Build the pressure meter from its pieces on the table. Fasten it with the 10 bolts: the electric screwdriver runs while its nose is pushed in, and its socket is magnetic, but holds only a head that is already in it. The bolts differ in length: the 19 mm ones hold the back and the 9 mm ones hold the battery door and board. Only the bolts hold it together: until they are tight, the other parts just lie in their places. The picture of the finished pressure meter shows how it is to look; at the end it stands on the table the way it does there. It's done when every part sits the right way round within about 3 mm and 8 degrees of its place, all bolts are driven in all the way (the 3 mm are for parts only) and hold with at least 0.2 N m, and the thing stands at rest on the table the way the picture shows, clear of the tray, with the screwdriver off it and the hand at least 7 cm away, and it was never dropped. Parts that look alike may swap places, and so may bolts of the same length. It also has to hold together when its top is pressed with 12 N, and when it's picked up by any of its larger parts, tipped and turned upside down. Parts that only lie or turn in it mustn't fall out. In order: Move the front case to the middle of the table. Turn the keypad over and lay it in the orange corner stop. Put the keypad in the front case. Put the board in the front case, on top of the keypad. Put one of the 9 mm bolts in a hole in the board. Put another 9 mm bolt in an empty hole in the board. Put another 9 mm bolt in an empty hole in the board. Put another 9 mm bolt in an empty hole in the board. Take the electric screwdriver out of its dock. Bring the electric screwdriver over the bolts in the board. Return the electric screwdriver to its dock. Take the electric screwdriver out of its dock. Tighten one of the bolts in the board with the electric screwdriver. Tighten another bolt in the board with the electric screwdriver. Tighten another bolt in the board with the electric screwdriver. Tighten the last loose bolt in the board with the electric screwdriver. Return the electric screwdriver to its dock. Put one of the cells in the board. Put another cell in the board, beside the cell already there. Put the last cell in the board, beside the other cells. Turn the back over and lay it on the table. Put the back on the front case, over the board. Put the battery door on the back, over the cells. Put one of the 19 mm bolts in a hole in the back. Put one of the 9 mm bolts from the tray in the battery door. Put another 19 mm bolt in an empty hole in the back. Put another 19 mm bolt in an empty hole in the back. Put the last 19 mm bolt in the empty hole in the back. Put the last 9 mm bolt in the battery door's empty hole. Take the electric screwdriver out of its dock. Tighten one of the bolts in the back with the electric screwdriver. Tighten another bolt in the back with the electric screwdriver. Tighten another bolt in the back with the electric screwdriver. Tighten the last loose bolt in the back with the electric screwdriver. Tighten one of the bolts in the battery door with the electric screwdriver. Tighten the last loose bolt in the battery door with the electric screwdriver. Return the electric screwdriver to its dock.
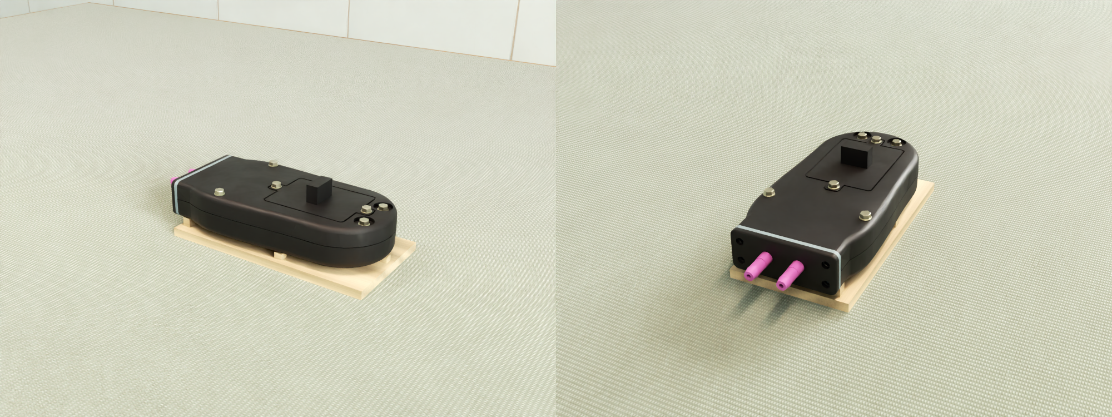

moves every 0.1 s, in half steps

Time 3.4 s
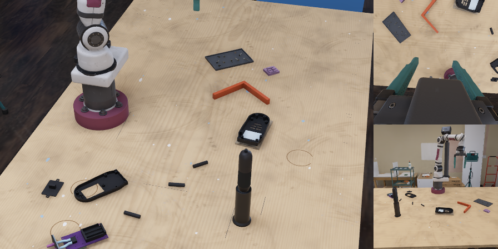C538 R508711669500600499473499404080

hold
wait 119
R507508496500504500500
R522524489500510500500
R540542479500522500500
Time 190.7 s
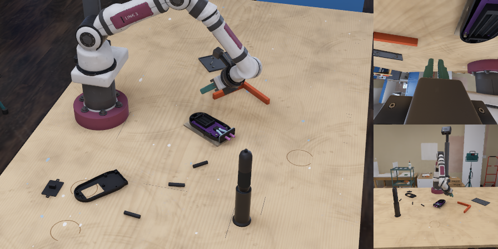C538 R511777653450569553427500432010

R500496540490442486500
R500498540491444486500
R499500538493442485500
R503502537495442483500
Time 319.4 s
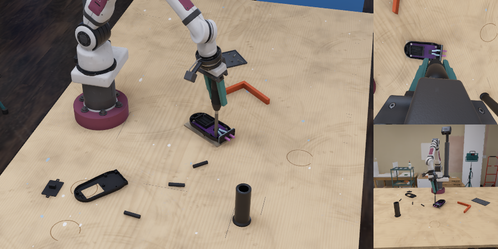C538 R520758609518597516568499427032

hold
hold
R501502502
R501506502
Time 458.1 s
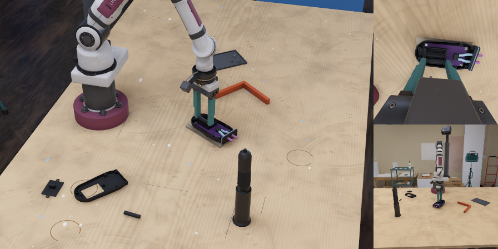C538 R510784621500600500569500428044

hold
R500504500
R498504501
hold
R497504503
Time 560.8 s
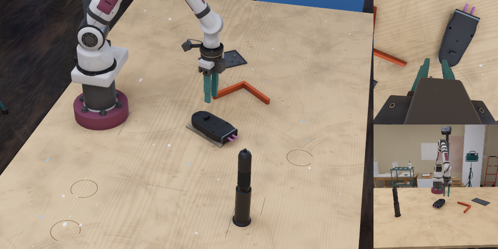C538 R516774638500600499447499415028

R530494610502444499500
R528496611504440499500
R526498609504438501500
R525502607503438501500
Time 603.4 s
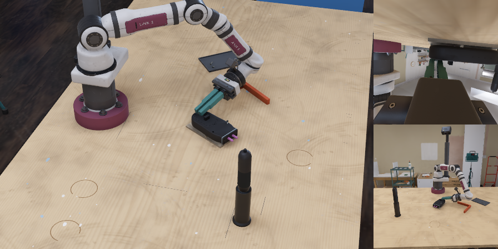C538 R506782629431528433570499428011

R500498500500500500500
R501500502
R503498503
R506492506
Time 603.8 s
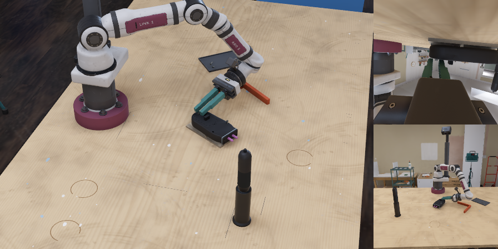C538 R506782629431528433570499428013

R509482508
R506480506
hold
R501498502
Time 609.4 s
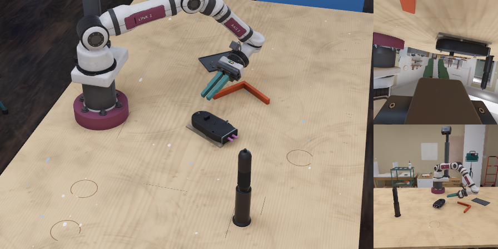C538 R513775643439539431577507437010

R532494597540470494500
R532498597544468493500
R530500597546466492500
R529502594546466492500
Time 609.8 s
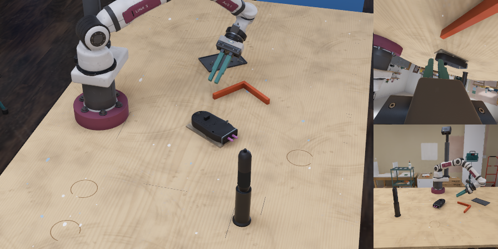C538 R519775663458562434590519461010

R527506588548466492500
R528506583548466492500
R530506583548466492500
R532506584548466492500
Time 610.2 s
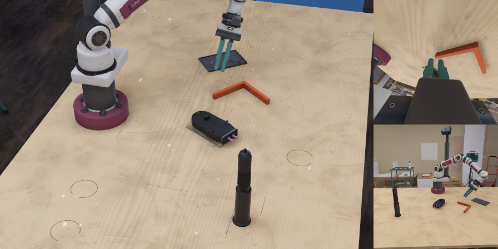C538 R525776680477583450597522492010

R531510587548464492500
R532512589548464492500
R532514591548466492500
R532514595546466492500
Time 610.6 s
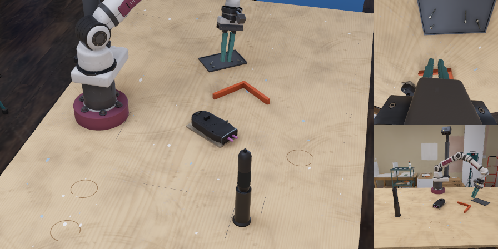C538 R531779699491596475596515523010

R528514596544468493500
R522516592540472494500
R521518581534478494500
R516524560524484495500
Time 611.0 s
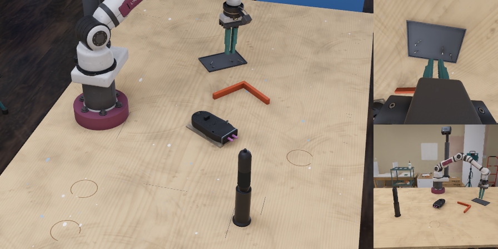C538 R536782717497600498590503543010

R513530534516490497500
R506526513510494499500
R503516503506498498500
hold
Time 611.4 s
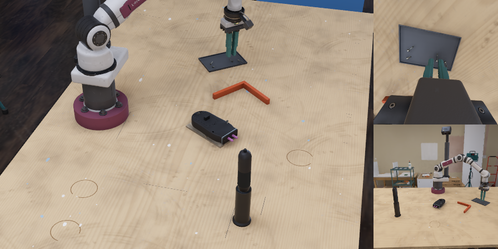C538 R537787720498600504589500546010

hold
hold
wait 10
R503504497
R510514491
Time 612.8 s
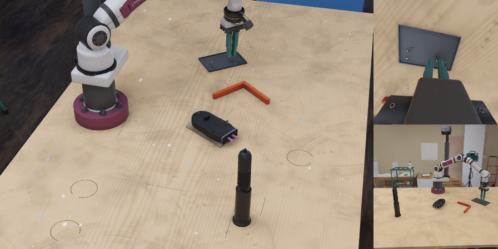C538 R537787720498600504589500546010

R512522486
R508524491
R503520497
R500516500
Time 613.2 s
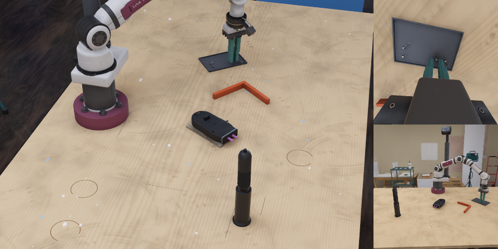C538 R539791718498600504589500546010

R500512500
hold
hold
hold
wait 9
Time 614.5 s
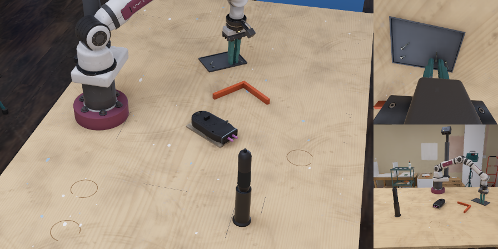C538 R539793718498600504589500546010

R500500500501500502490
hold
hold
hold
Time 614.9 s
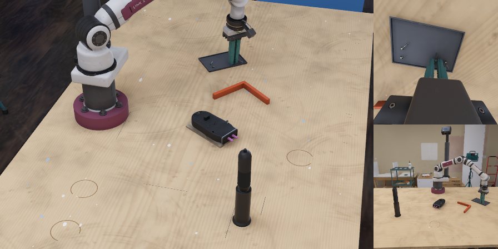C538 R539793718497600505589500546006

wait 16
R499488498497500499500
R498468492494502500500
R498458467485508500500
R500460431475514499500
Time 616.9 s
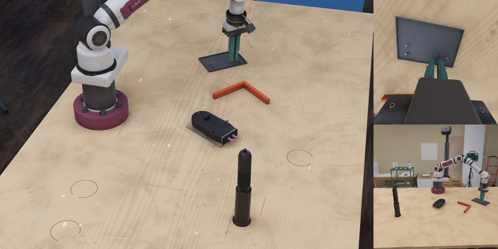C538 R538788715498600500590502544006

R500468404463518501500
R497470390454522502500
R492472385448526500500
R487474385446526500500
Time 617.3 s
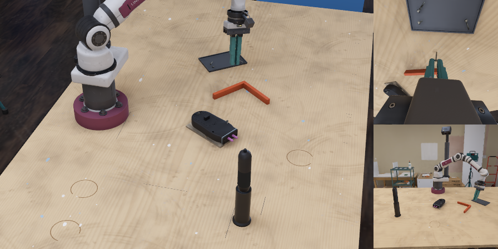C538 R538781694496596472595512528006

R482478386444526501500
R474480389442528501500
R467478395442528501500
R463474401444528501500
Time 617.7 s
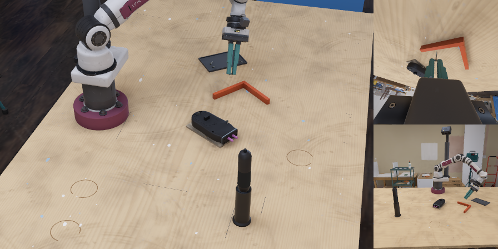C538 R533776671488579440598518503006

R456474405444526501500
R450476405444526501500
R445480404444528501500
R442482401444528501500
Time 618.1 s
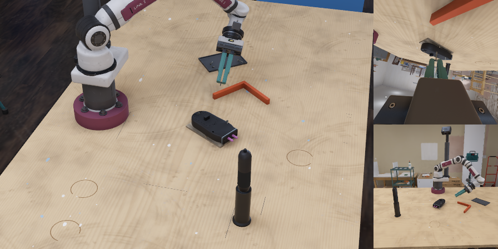C538 R523771652474551418597514478006

R437488406448526501500
R437494419456522501500
R446506439465518501500
R461526462471514501500
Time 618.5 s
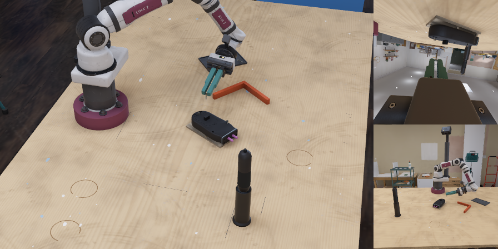C538 R511770635460524411592504460006

R479538479482508502500
R493538490492504500500
R501526496
R502512499
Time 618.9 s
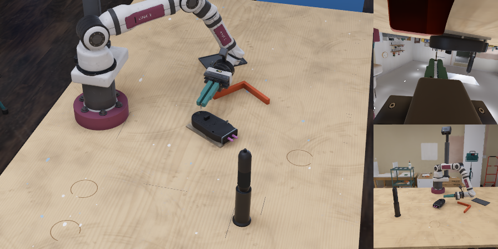C538 R508777632456516411590500456006

R500504500
hold
hold
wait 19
R498502501
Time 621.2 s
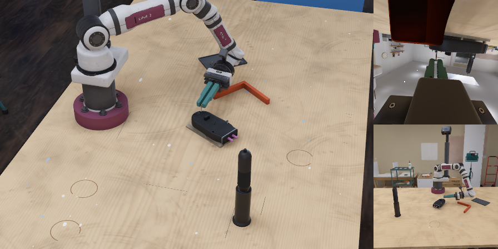C538 R508777632457516411590500456006

R496504501
R498506501
R500506500
R500504500
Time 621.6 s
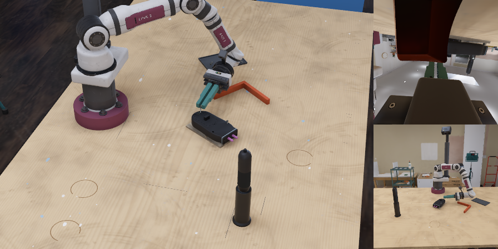C538 R508779632457516411590500456006

R500502500
R500502500
hold
hold
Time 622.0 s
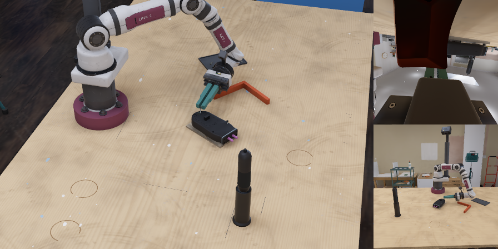C538 R508779632457516411590500456006

R501500502
hold
hold
R498500501
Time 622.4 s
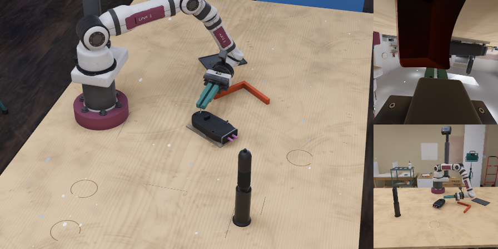C538 R508779632457516411590500456006

hold
hold
R500500500
hold
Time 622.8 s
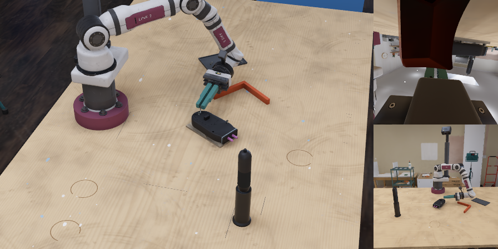C538 R508779632457516411590500456006

hold
R500502500
hold
R500502500
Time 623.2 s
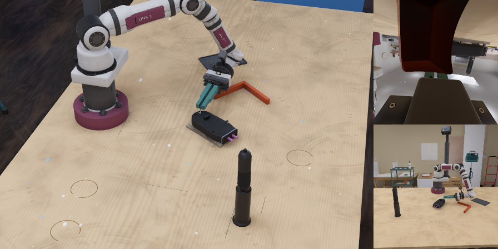C538 R508779632457516411590500456006

hold
hold
hold
hold
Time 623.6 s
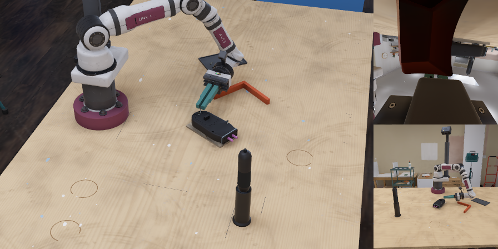C538 R508779632457516411590500456006

hold
hold
hold
hold
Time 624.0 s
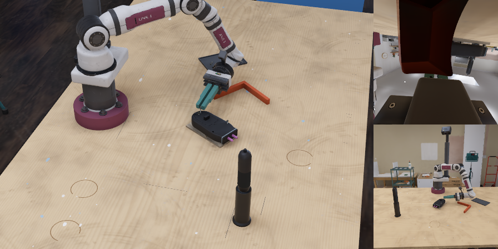C538 R508779632457516411590500456006

hold
hold
hold
hold
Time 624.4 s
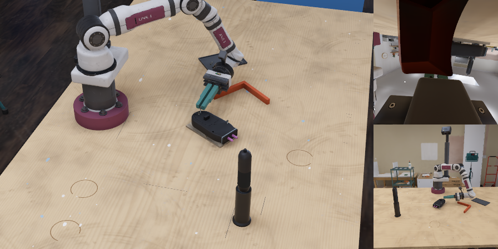C538 R508779632457516411590500456006

hold
hold
hold
hold
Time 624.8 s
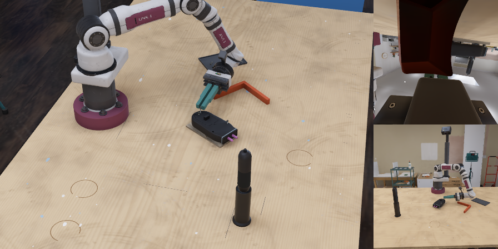C538 R508779632457516411590500456006

hold
hold
hold
hold
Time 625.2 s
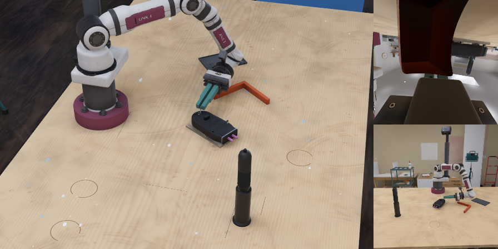C538 R508779632457516411590500456006

hold
R500502500
R500504500
R500506500
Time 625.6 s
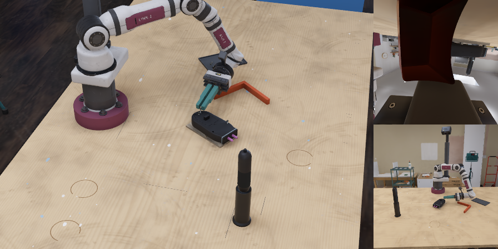C538 R508780632457516411590500456006

R500508500
R500508500
R501508502
hold
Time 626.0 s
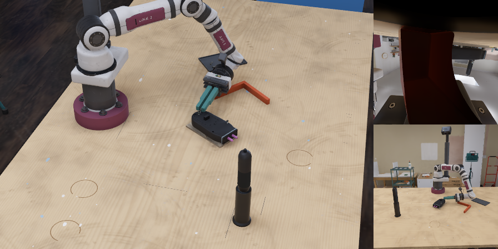C538 R508781632457516411590500456006

R500502500500500500515
R500500500500500500507
hold
R501500502
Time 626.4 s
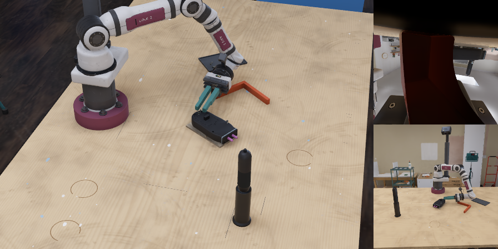C538 R508782633457516411590500456013

R501498504
R504490507
R505480511
R505482509
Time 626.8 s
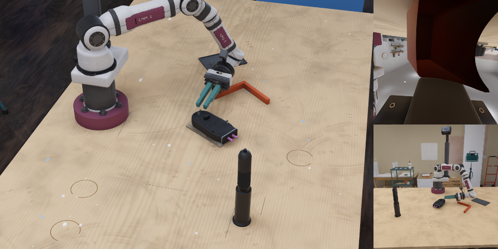C538 R509779634457516411590500456013

hold
hold
R500500500
hold
